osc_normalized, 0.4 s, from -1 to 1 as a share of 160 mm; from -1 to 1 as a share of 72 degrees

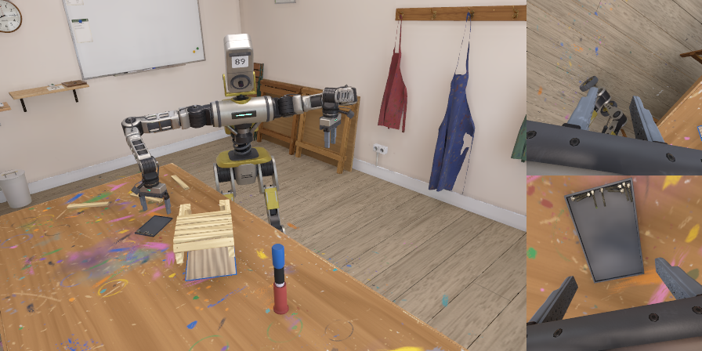R 349 -445 63, 0 0 -100, -50 -87 0, 110. L 380 332 283, 0 0 -100, 69 -72 0, 46. Base. Camera 1863 -213 868, -90 15 -42, 19 98 -6

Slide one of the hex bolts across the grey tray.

[0.003, -0.002, 0.125, 0.000, 0.000, 0.000, -1.00, 0.000, 0.000, 0.000, 0.000, 0.000, 0.000, 0.17, 0.000, 0.000, 0.000]
